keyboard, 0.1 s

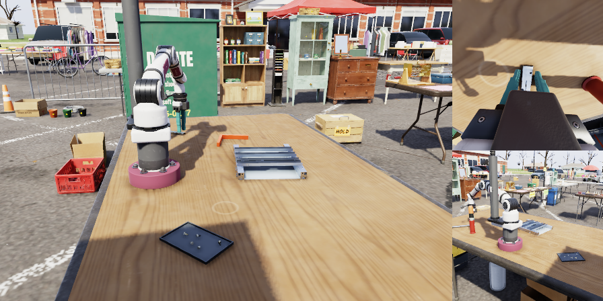R -219 425 1592, 0 100 0, -40 0 -92, 31. Camera 455, 0 32 95, 100 0 0

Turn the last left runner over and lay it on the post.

> f4
